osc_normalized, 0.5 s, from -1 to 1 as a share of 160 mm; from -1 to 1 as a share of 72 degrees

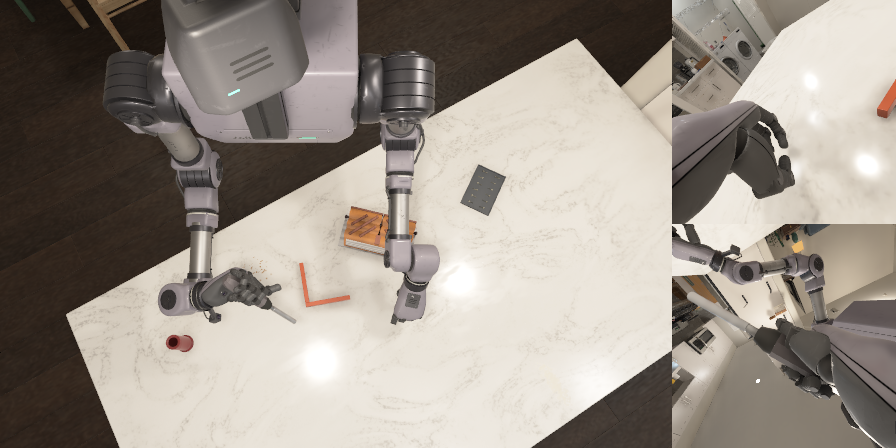R 370 -43 416, 54 69 49, -80 60 4, 0, tips 63 97 79, 21 37 79, 5 30 65, -10 30 64, -28 42 73. L 334 286 52, 1 0 -100, -97 22 -1, 2, tips 15 -34 109, 22 -58 109, 5 -44 74, -11 -40 66, -27 -38 60. Base. Camera 478 113 1358, -29 0 -96, 0 100 0

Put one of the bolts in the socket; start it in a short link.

[0.000, 0.000, 0.000, 0.000, 0.000, 0.000, 1.00, 0.000, 0.000, 0.000, 0.000, 0.000, 0.000, 0.000, 0.000, 0.000, 0.000, 0.000, 0.000, 0.000, 0.000, 0.000, 0.000, 0.000, 0.000, 0.000, 0.000, 0.000, 0.97, 0.000, 0.000, 0.000, 0.000, 0.000, 0.000, 0.000, 0.000, 0.000, 0.000, 0.000, 0.000, 0.000, 0.000, 0.000, -0.167, 0.201, 0.066]
